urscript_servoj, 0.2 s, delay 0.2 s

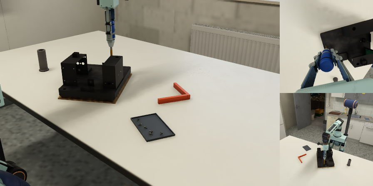R joints -19 50 -31 60 24 75 48, 660 40 193, 0 0 -100, -84 -55 0, 36. Torso joints 311. Base. Camera -203 -953 514, 66 62 -42, 69 -73 0
servoj([-0.3265, 0.8760, -0.5354, 1.0539, 0.4192, 1.3122, 0.8418])
rq_move(189)
set_torso([0.311])
set_base([0.000, 0.000, 0.0000])

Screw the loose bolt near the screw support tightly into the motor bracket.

servoj([-0.3258, 0.8710, -0.5363, 1.0473, 0.4174, 1.3223, 0.8438])
rq_move(255)
